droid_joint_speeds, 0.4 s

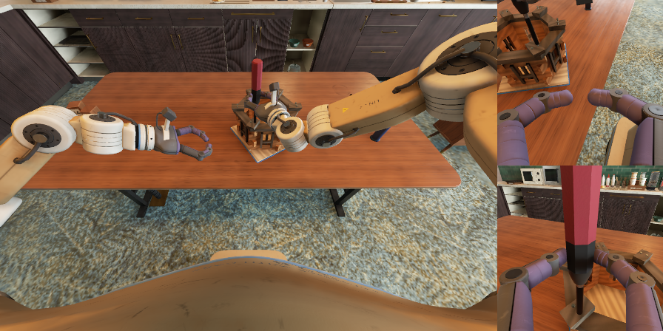R joints 101 8 -138 94 18 -61 -149, 603 -26 305, 93 35 -13, 34 -94 -3, 23, tips 0 -20 146, 0 19 146. L joints 44 48 -37 119 -56 -5 161, 422 113 268, 36 -79 -50, -91 -41 0, 15, tips 0 16 130, 0 -15 130. Torso joints 530. Base. Head 0 55. Camera 91 1 629, 57 0 -82, 0 -100 0

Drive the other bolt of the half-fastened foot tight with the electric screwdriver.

[-0.01, -0.01, -0.02, -0.02, 0.02, 0.00, 0.00, 0.94, 0.000, 0.000, 0.000, 0.000, 0.000, 0.000, 0.00, 0.00, 0.00, 0.00, 0.00, 0.00, 0.00, 0.88, 0.000, 0.000, 0.000, 0.000, 0.000, 0.000, 0.000, 0.000, 0.000, 0.000, 0.00, 0.00]
